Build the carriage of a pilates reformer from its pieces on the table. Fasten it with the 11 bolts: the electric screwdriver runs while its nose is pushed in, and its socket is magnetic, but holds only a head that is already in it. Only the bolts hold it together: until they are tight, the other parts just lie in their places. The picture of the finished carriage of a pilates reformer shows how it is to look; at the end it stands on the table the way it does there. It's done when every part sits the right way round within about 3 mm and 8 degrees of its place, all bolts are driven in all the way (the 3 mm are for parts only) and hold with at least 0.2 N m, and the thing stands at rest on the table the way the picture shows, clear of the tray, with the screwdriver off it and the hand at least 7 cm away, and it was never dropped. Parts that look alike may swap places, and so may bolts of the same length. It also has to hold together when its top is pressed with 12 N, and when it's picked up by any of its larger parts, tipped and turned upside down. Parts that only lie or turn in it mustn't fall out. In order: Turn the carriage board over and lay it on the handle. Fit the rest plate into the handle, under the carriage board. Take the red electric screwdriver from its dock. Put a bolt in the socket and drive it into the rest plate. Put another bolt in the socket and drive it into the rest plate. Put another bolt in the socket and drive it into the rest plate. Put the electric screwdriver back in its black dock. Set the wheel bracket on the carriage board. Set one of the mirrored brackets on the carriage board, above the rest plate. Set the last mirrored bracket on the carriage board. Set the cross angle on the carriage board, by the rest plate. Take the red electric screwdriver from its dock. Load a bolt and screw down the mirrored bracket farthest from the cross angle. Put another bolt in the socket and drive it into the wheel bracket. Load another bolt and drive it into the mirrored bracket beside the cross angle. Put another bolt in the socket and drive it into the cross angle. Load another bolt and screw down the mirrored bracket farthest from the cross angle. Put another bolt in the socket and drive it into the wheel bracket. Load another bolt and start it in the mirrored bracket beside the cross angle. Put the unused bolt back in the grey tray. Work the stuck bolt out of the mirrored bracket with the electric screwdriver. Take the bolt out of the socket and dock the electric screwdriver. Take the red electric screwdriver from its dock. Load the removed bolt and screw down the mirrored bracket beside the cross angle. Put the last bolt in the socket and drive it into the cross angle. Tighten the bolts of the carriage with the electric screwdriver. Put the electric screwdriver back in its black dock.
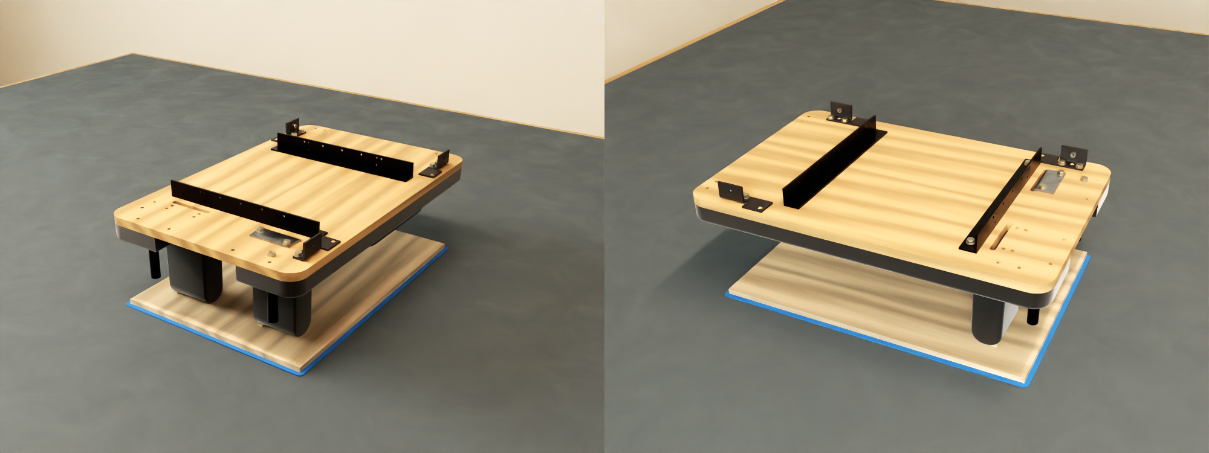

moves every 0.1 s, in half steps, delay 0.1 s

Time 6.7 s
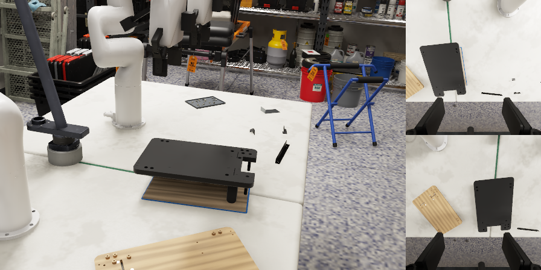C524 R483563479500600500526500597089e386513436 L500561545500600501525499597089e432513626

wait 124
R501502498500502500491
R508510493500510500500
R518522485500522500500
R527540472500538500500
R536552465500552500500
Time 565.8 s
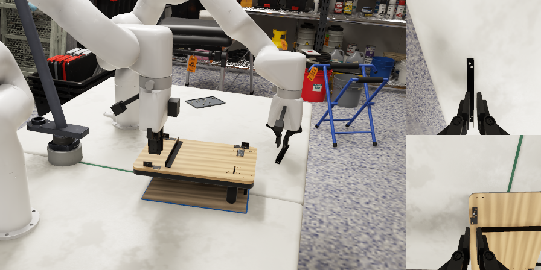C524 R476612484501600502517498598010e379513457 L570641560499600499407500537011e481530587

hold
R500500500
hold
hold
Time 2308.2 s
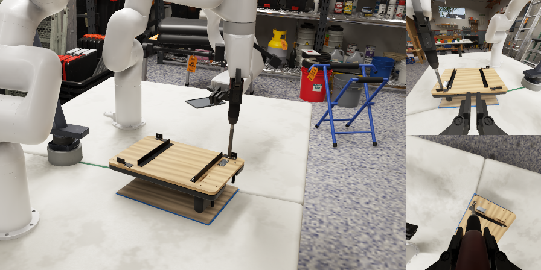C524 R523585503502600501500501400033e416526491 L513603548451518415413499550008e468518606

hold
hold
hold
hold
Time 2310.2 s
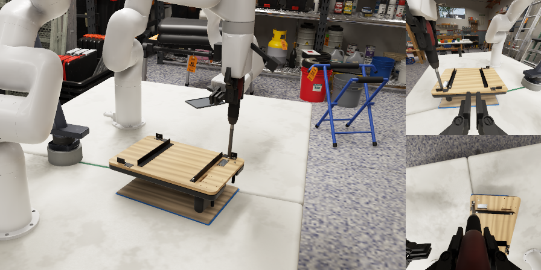C524 R523584503503600500452501412033e415529496 L513603548451518415413499550008e468518606

R499500502499548502500
R500498500497546501500
R501498498500544500500
R500498500500542500500
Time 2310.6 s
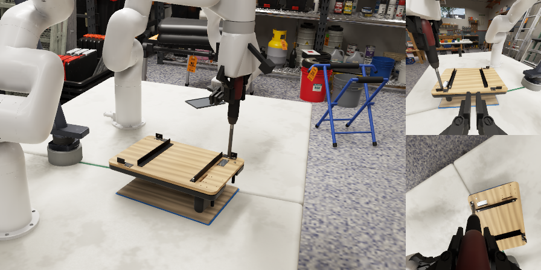C524 R522584503502600498422500437033e416532499 L513603548451518415413499550008e468518606

R500498500500540500500
R500498500497534501500
R502500501500520500500
R500498500500506500500
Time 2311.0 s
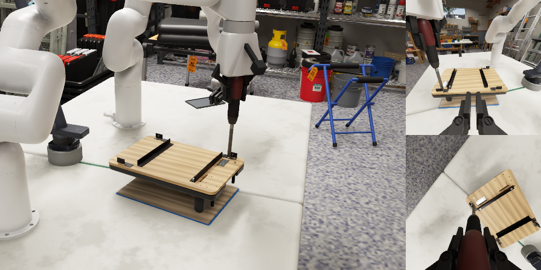C524 R523584504502600497410500457033e416534500 L513603548451518415413499550008e468518606

hold
hold
hold
hold
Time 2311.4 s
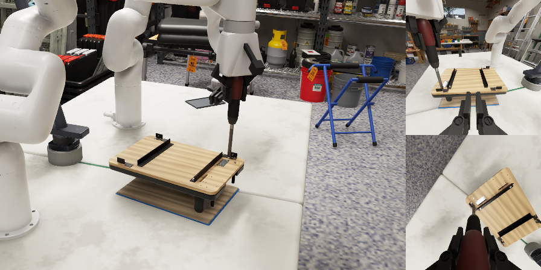C524 R523584503502600497409500458033e416534500 L513603548451518415413499550008e468518606

hold
hold
hold
hold
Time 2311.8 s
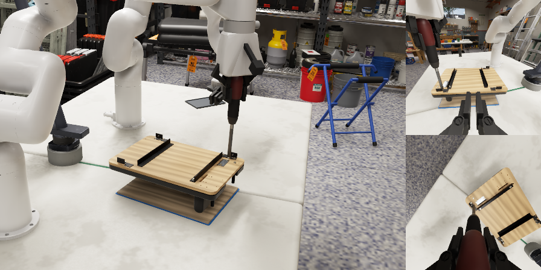C524 R523584503502600497410500457033e416534500 L513603548451518415413499550008e468518606

hold
hold
hold
hold
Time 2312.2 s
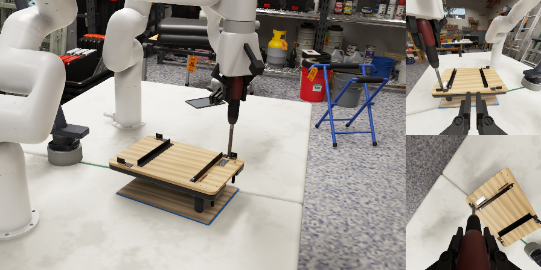C524 R523584503502600497410500457033e416534500 L513603548451518415413499550008e468518606

hold
hold
hold
hold
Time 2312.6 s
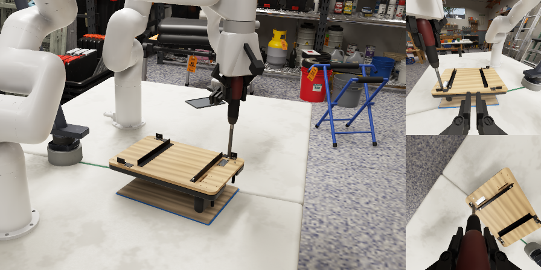C524 R523584503502600497410500457033e416534500 L513603548451518415413499550008e468518606

hold
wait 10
R502496501
R502492501
R500492500
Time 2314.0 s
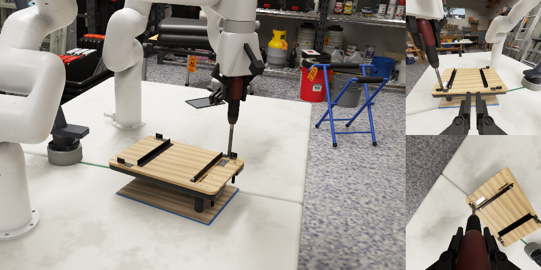C524 R523584504502600497410500457033e417534500 L513603548451518415413499550008e468518606

R499494502
hold
hold
R500502500
